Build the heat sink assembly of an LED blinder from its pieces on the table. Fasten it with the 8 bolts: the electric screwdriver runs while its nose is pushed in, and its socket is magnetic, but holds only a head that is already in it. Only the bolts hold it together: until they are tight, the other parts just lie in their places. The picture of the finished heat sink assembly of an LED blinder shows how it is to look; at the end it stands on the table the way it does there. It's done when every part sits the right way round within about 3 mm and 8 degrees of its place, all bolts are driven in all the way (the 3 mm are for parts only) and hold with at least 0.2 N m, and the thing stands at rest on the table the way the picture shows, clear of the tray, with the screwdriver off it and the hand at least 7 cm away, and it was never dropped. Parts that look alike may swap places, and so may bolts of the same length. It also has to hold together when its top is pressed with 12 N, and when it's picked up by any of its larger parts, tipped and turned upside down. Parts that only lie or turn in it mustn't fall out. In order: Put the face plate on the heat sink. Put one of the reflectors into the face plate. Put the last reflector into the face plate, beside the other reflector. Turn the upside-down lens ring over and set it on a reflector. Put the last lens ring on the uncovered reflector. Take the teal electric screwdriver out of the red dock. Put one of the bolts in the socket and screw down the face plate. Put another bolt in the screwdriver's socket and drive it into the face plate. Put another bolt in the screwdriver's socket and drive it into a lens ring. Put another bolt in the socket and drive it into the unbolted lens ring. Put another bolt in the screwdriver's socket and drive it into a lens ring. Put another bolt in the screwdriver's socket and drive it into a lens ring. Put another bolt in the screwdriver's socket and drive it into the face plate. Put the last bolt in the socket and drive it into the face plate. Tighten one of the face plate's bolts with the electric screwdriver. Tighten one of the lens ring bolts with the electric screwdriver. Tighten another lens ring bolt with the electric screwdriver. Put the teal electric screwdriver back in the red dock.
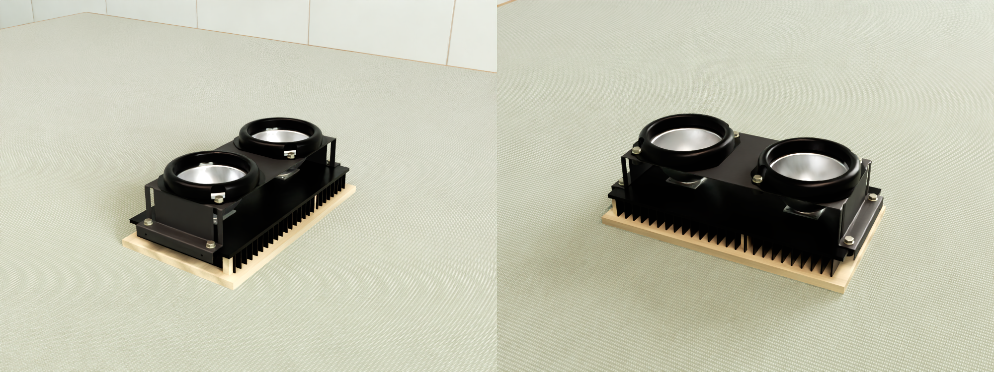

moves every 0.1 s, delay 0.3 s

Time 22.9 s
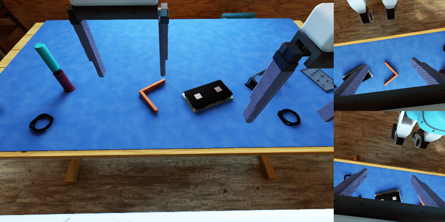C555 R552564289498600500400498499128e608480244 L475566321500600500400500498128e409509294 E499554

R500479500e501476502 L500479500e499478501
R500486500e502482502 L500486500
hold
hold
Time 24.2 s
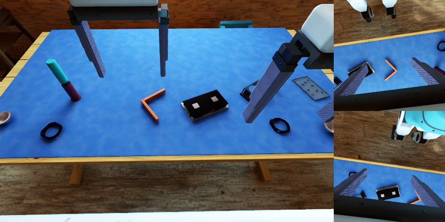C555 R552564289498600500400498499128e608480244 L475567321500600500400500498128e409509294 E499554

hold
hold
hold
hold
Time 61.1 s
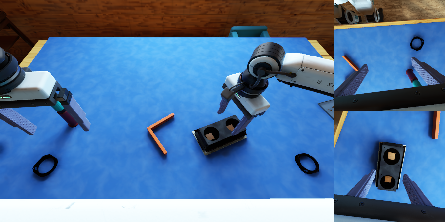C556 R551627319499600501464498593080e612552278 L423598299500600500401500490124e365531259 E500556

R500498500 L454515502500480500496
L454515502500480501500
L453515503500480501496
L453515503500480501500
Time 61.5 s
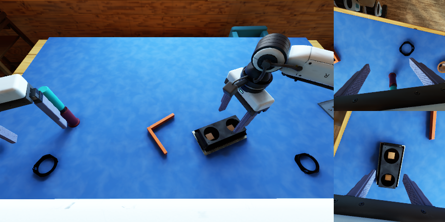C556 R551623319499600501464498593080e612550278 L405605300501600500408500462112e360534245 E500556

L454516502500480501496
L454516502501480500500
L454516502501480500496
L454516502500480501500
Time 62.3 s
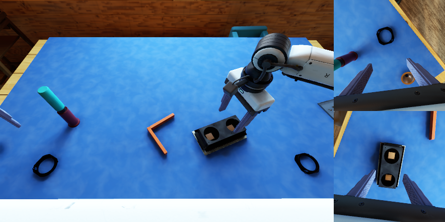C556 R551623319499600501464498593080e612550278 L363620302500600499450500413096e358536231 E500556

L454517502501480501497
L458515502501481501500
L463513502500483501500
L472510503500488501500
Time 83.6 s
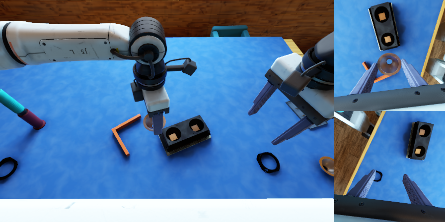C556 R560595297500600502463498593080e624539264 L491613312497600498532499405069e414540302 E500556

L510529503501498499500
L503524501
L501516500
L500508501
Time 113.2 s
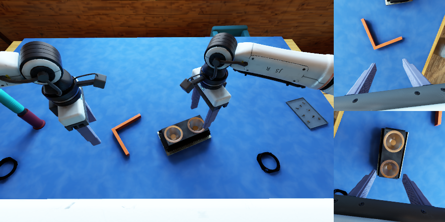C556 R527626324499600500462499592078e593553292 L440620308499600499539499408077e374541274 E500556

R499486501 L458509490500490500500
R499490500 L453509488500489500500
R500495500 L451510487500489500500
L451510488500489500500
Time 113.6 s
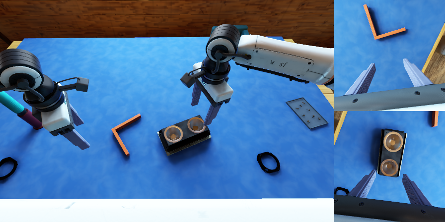C556 R527620325499600501462499592078e594551292 L429622305499600499548500412082e368540266 E500556

R500500500 L452510489500489500503
L452510489500489500505
L451509489500489501500
L451509489500488501500
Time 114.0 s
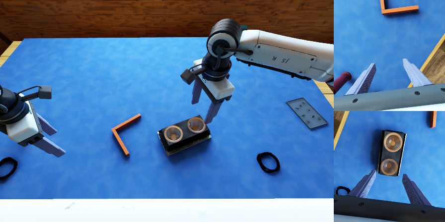C556 R527619325499600500462499592078e594550293 L407627301500600499562499422080e361539247 E500556

L451509490500488500500
L450509489500489500503
L450510489500489500500
L450511489500489501500
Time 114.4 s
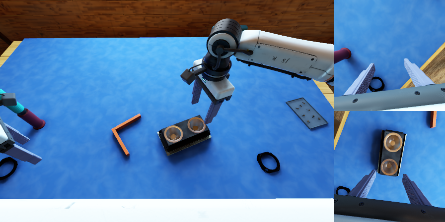C556 R527619325499600500462499592078e594550293 L383631296500600499576499435085e358536230 E500556

L453510490500490501500
L459509491500491501500
L469506493500492501500
L479504495500495500504
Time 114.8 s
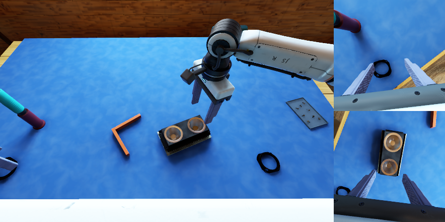C556 R527619325499600500462499592078e594550293 L362636292500600499586499449088e358534225 E500556

L489501497500498500500
L497500499
hold
L500500500500500501497
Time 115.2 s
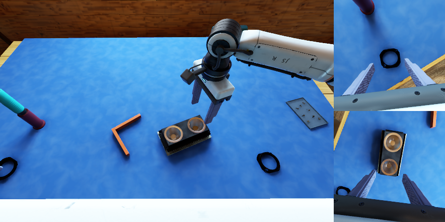C556 R527619325499600500462499592078e594550293 L352638290501600499590499456088e358534224 E500556

hold
hold
hold
hold
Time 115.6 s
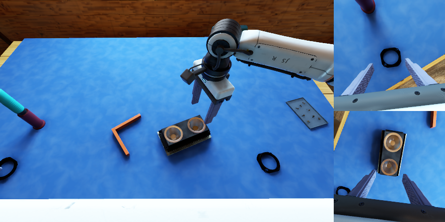C556 R527619325499600500462499592078e594550293 L352638289500600499590500456092e358534224 E500556

hold
hold
R500501500 L500501500
hold
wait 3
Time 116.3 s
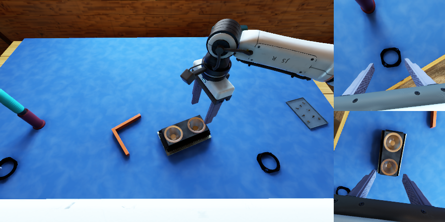C556 R527619325499600500462499592078e593550293 L352638289500600499590500456089e358534224 E500556

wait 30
L501504501
L502510501
L503519500500499499500
L504527500
L504528500
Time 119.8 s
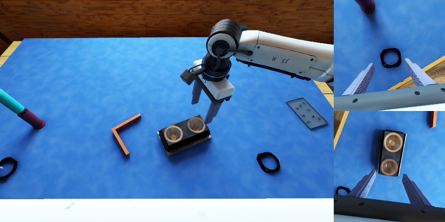C556 R527619325499600500462499592078e593550293 L352640290500600499590500456089e358535225 E500556

L502523500
L501515500
L501509500
L500504500
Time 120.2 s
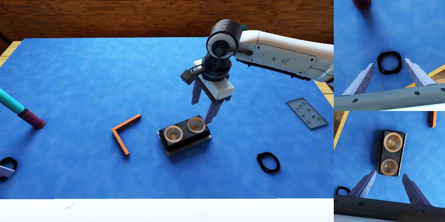C556 R527619325499600500462499592078e594550293 L354650290501600499590499456089e358537229 E500556

hold
L500500500
L500500500500500500495
L500500500
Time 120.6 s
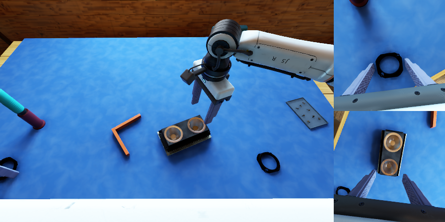C556 R527619325499600500462499592078e593550293 L354653290500600499590499456089e358538232 E500556

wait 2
L500500500500500500495
hold
L500500500500500500495
hold
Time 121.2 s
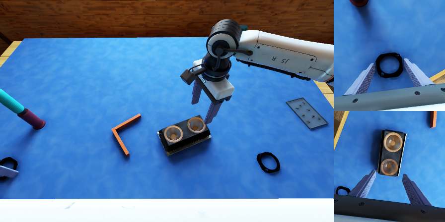C556 R527619325499600500462499592078e593550293 L354653290500600499590499456084e358538232 E500556

L500500500500500500495
hold
L500500500500500500495
hold
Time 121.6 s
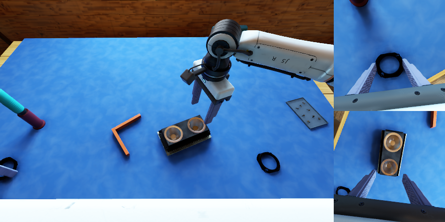C556 R527619325499600500462499592078e593550293 L354653290500600499590499456076e358538232 E500556

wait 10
R500499500 L500499500
R499494498500503503500 L500494500
R497486496500506507503 L500486501
R493474492499511514500 L501473501
R489463489497516520505 L502463501
R488455486495520524500 L508459501500499498500
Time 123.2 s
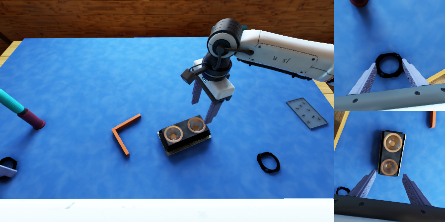C556 R527617324496600500465498593078e596550291 L354652290500600499590499456072e358537230 E500556

R487450485493521527500 L516460501499497494500
R486448485490521528500 L527465502499495489500
R486446485488520528505 L538472505499493485500
R487446484486518529500 L547476506498492482500
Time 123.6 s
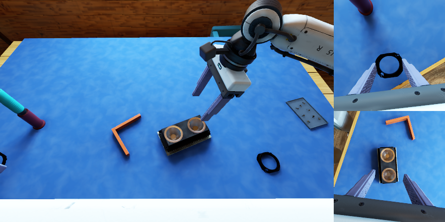C556 R522603320470595501487495599083e606549284 L355638290501600499590499457072e358534224 E500556

R488446485484516529500 L552478507498491481500
R489448487483514527500 L554478507497491480500
R489452488484511524500e514498478 L554478507496491479500
R492464491488508518500 L551479507496491480500
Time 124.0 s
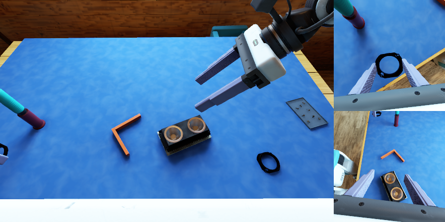C556 R515578313434575502516512598088e618549271 L371624292522598499592479466072e358533222 E500556

R495477494492505512506 L550479507496491480500
R497489497495502507500 L550479507495492480500
L550479508494493480500
L550478508493493480500
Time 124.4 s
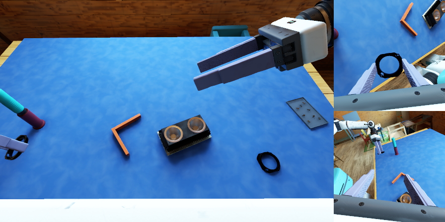C556 R511556308412547503524541588088e625548260 L397612296553585499584448483072e358533224 E500556

R500500500500499500497 L549477507493493479500
L548477507493494480500
R500500500501500500500 L548476507492495480500
R500500501501500500507 L549476508492495480500
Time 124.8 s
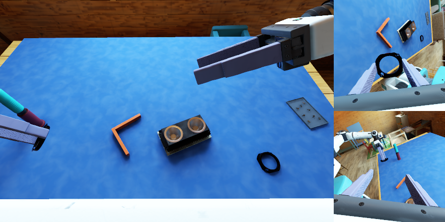C556 R510554307410543502523545586094e625548259 L416603299573568498568427496072e358534227 E500556

R500500500500500500500 L551476508492495480500
R500500500 L551476508491496480500e503506522
L551477507491497480500
L550476508491498480500
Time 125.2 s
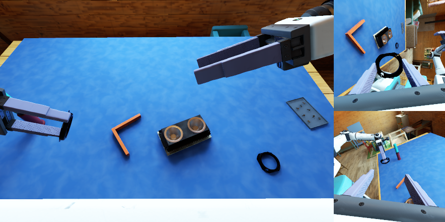C556 R510554308410543502523544587090e625548260 L437592302590543499543410511072e358537234 E500556

L550476507491498480500
L548474507491499481500
L547474506491500481500
L546475506491500480500e516522532
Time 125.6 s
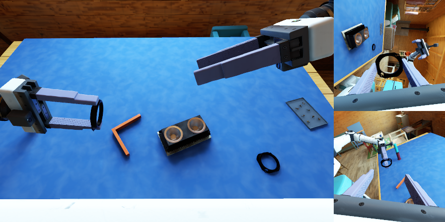C556 R510555308410543502523544587091e625548260 L460582306599514499514404526072e360542245 E500556

L545476506491501480500
L542478506491501482500
L537480505492501484500
L527485504494501487500
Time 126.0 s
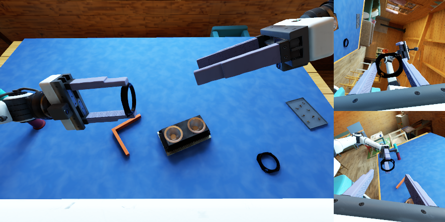C556 R510555308410543502523544587091e625548260 L483569309598480499482411542072e369554262 E500556

L517490503497501491500
L508495502499501496500
L503498500
hold
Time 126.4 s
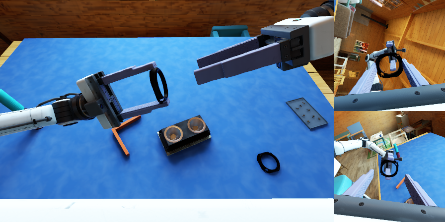C556 R510555308410543502523544587091e625548260 L497561311591459500465422551072e378564270 E500556

hold
hold
hold
hold
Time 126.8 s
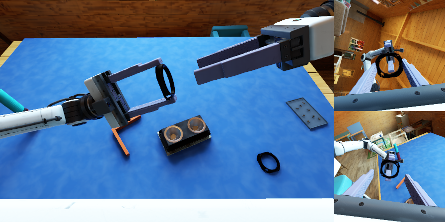C556 R510555308410543502523544587091e625548260 L498561312590457500463423552072e378564271 E500556

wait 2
R497502500
R494505500
R489507500500500501500
R483510500500500502500
R480511500
R479511500
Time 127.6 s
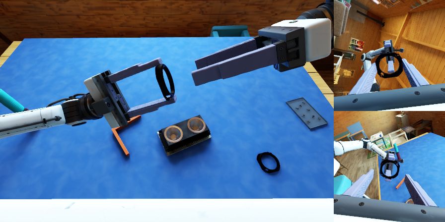C556 R508556308410543502523544587091e624550261 L498561312590457499464423552072e378564271 E500556

R482508500
R486506500
R490504500
R493503501
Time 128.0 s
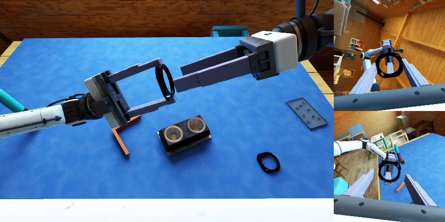C556 R501560308409541502522545587091e621552265 L498561312590457499464423552072e378564271 E500556

R496502501
hold
hold
R501500500500501501495
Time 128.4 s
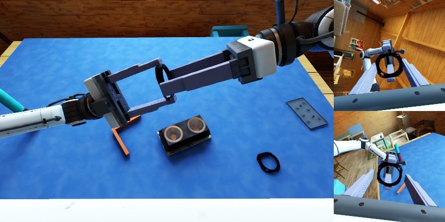C556 R496562308409541502522545587091e619554268 L498561312590457499464423552072e378564271 E500556

hold
R500500500500500500500
hold
R500500500500500500495
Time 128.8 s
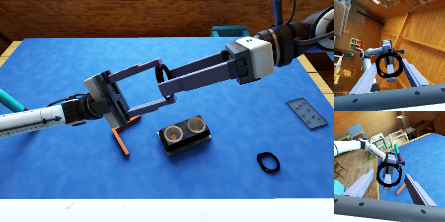C556 R496562308409541503522545586091e619554268 L498561312590457499464423552072e378564271 E500556

hold
R500500500500500500495
hold
R500500500500500500495
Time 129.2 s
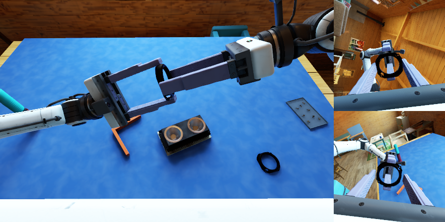C556 R496562308409541502522545586081e619554268 L498561312590457499464423552072e378564271 E500556

hold
R500500500500500500495
hold
hold
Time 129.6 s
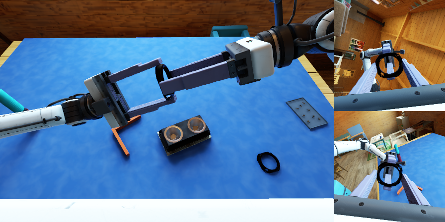C556 R495562308409541502522545586073e619554268 L498561312590457500464423552072e378564271 E500556

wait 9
L500500500500500500518
hold
hold
hold
hold
hold
L497501500
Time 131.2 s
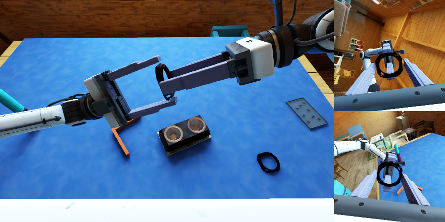C556 R495562308409541502522545586072e619554268 L498561312590457500464423552091e378564271 E500556

L492504499
L483508499
L473512499
R501503501499500498500 L471514500e491494490
R504508503498501496500 L479511500
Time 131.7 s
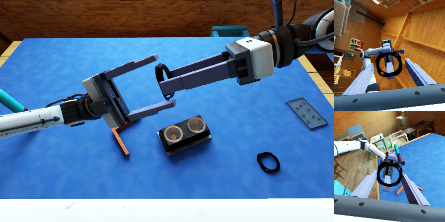C556 R495562308409541502522545586072e619554268 L496561312590457500464423552090e377564270 E500556

R507517505496502491500 L488505501
R512528508493504485500 L495502500
R516537509491506481500
R519545510490508477500
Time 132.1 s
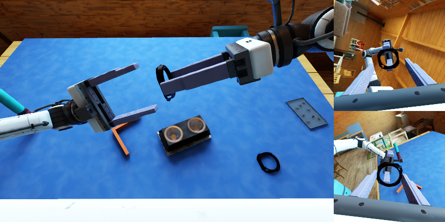C556 R496564308410543502524546586072e619554268 L486566312590457500463423552090e374562266 E500556

R521548511490510474500
R522547513491511474500
R523545513492512474500
R523545513493513474500
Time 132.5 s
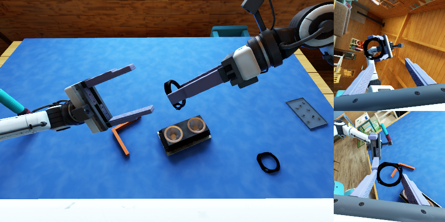C556 R502580312425566502544547577072e617550273 L484567312590457500464423552090e373562265 E500556

R523544514495513474500
R523544513496513474500
R523543512497513475500e472498522
R522543511499513477500
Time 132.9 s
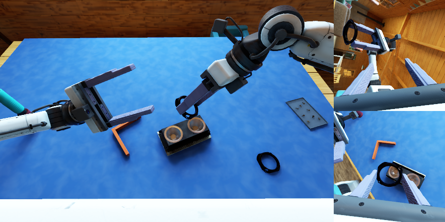C556 R513604319461592502575531558072e606547284 L484567312590457500463423552090e373562265 E500556

R518540509500510483500
R510536504500505491500 L500500500
R504529501
R501520500
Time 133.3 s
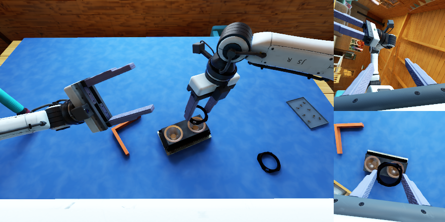C556 R523622324496600501591503541072e595548292 L484566312590457500463423552090e373561265 E500556

R500511500
R500505500
R499501500500500500500
hold
